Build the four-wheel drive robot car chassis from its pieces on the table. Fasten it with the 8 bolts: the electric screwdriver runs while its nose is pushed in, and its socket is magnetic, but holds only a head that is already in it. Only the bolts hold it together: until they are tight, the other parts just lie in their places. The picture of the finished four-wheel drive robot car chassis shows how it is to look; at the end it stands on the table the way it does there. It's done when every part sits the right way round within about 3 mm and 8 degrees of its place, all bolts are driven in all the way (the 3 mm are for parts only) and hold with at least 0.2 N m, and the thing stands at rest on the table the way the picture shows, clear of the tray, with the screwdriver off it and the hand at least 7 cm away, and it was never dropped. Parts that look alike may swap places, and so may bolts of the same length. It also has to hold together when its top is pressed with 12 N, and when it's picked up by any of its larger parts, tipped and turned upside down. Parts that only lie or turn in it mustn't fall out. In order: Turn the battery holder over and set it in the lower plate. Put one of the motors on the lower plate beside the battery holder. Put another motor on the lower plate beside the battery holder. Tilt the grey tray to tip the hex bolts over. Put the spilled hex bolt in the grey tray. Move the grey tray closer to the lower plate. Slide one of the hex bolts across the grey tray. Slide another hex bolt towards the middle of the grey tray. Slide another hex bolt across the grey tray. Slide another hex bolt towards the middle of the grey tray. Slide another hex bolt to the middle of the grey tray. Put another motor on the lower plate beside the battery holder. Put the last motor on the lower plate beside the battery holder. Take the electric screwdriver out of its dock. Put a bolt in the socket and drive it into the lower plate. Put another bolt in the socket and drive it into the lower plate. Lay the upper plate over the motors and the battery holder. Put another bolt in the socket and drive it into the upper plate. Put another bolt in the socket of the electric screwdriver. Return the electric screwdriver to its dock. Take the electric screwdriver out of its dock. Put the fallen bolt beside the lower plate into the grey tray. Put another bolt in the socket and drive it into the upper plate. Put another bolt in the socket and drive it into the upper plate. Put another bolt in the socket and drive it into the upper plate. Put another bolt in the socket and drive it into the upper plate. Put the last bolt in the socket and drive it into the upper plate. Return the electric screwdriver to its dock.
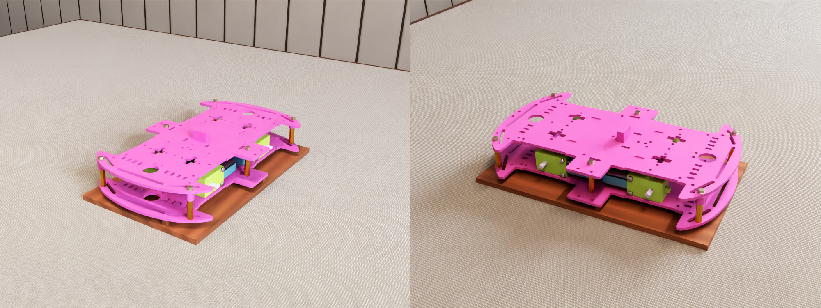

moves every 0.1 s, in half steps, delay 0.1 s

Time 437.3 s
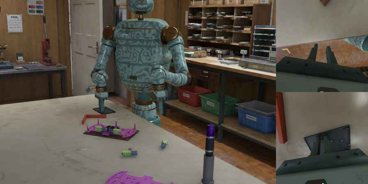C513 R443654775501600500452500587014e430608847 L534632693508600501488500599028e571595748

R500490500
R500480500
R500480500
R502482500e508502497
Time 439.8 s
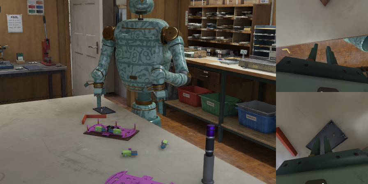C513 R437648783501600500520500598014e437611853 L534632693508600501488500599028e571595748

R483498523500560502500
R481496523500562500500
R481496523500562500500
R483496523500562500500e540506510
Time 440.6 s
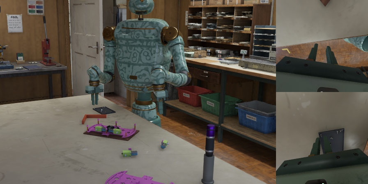C513 R430647792500600499586500551014e450614858 L534632693508600501488500599028e571594748

hold
hold
hold
hold
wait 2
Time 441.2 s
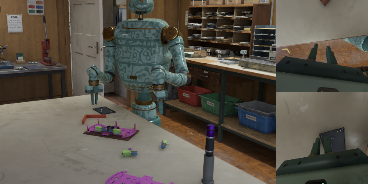C513 R430647792501600500586500550014e450614858 L534632693508600501488500599028e571595748

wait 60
R500502500500498500500
R500514498500490500500
R500524498500484502500
R498526498500488500500
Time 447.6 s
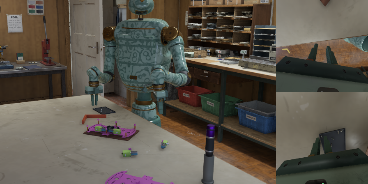C513 R430650792500600500583500556014e447613860 L534632693508600501488500599028e571595748

R498522498498494500500
R502514500
R502508502
hold
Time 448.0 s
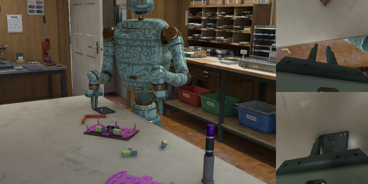C513 R430654791500600499581501558014e444613861 L534632693508600501488500599028e571594748

hold
hold
hold
hold
hold
hold
hold
R500502502
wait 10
R500500502502500500497
hold
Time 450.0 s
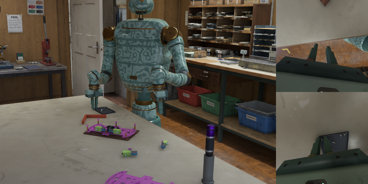C513 R430654792500600499581500558013e444613861 L534632693508600501488500599028e571595748

R500500500500500500497
hold
hold
R507500503
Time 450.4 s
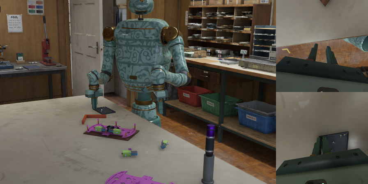C513 R430654792500600500581500558007e444613861 L534632693508600501488500599028e571595748

R513500506
R517500507
R515500506
R510500502
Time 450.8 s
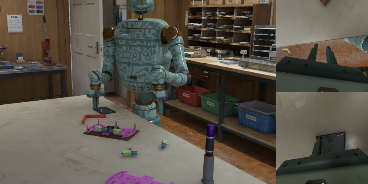C513 R433654793500600500581500558007e446613862 L534632693508600501488500599028e571594748

R504500501
hold
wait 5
R500500500500500500506
hold
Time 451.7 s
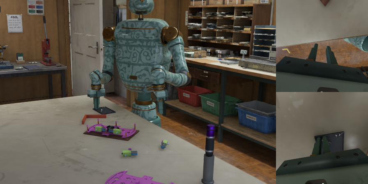C513 R433654793500600500581500558007e446613863 L534632693508600501488500599028e571594748

R500496502
R498486502
R498478500
R500478500
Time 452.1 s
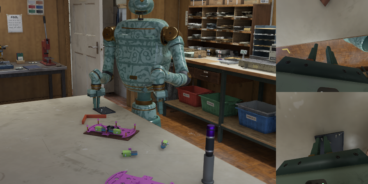C513 R433652793500600500581500558013e447613862 L534632693508600501488500599028e571594748

R502484500
hold
hold
hold
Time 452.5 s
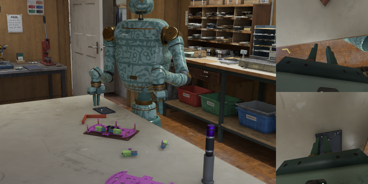C513 R433650793500600500581500558013e449613861 L534632693508600501488500599028e571594748

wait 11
R505498503500512500500
R509496509500530500500
R514496512500544500500
R516496514500552500500
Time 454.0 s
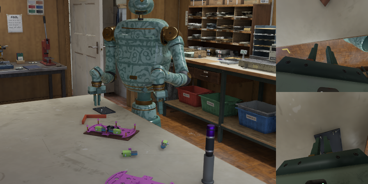C513 R435649795500600500591500541013e455614861 L534632693508600501488500599028e571594748

R519496515500554500500
R519494515500554500500e543498506
R518496513500556500500e522498511
R518498513500556500500e513498516
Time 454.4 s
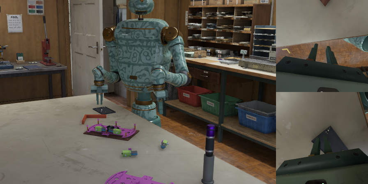C513 R439648798500600499600500499013e464613863 L534632693508600501488500599028e571595748

R518496513500554500500e509498517
R519496515500554500500e507498517
R516498514500554500500e506498515
R517498516500556500500e510498515
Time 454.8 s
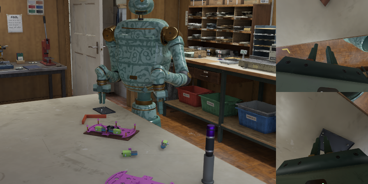C513 R444648802499600499588500453013e466613867 L534632693508600501488500599028e571595748

R514498514500550500500e508498515
R514498512500538500500e504498512
R509498509500524500500e501498508
R505498503
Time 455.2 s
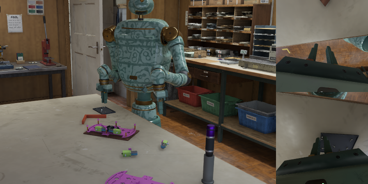C513 R447647804499600500574501432013e467612870 L534632693508600501488500599028e571595748

hold
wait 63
R500500500500502500500
R500510500500516498500
R502518498500532498500
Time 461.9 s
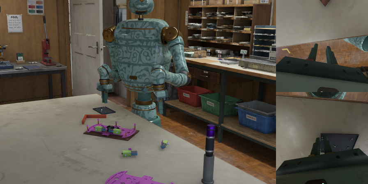C513 R447648803500600499570500428013e467612870 L534632693508600501488500599028e571595748

R502522500500532500500
R502524500500526502500e493500507
R500522502500514500500
R500514502
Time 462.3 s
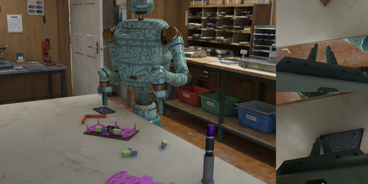C513 R448653803499600500555500416013e467612871 L534632693508600501488500599028e571595748

R500506502500500500500
R500502500
R500500500
hold
